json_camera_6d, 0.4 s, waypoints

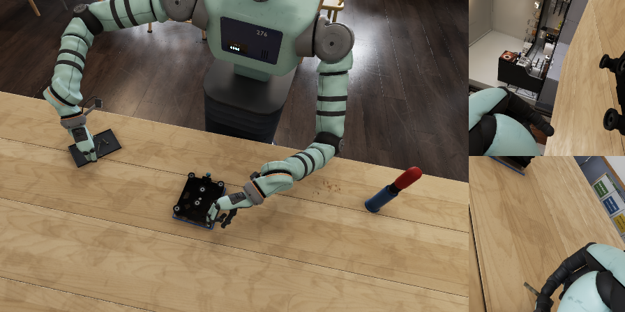R -437 3 844, -11 55 83, 41 79 -47, 0, tips 15 34 90, 16 46 91, 6 37 55. L -46 181 712, -38 84 38, 84 15 51, 17, tips 13 -19 105, 13 -60 105, 6 -37 62. Base. Camera 1554, 7 -54 -84
{"right": {"position": [-0.437, 0.003, 0.844], "rotation": [0.907, -0.285, 0.310, 0.406, 0.785, -0.467], "gripper": 0.000, "thumb": [0.015, 0.034, 0.090], "index": [0.016, 0.046, 0.091], "middle": [0.006, 0.037, 0.055]}, "left": {"position": [-0.046, 0.181, 0.712], "rotation": [-0.378, -0.513, 0.770, 0.844, 0.152, 0.515], "gripper": 0.017, "thumb": [0.013, -0.019, 0.105], "index": [0.013, -0.060, 0.105], "middle": [0.006, -0.037, 0.062]}, "base": [0.000, 0.000, 0.000]}

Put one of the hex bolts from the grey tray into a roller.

{"right": {"position": [-0.397, 0.019, 0.829], "rotation": [0.738, -0.456, 0.497, 0.656, 0.659, -0.369], "gripper": 0.000, "thumb": [0.015, 0.035, 0.089], "index": [0.016, 0.043, 0.089], "middle": [0.006, 0.037, 0.056]}, "left": {"position": [-0.032, 0.188, 0.710], "rotation": [-0.435, -0.464, 0.772, 0.813, 0.166, 0.558], "gripper": 0.016, "thumb": [0.013, -0.019, 0.105], "index": [0.013, -0.060, 0.105], "middle": [0.006, -0.037, 0.062]}, "base": [0.000, 0.000, 0.000]}
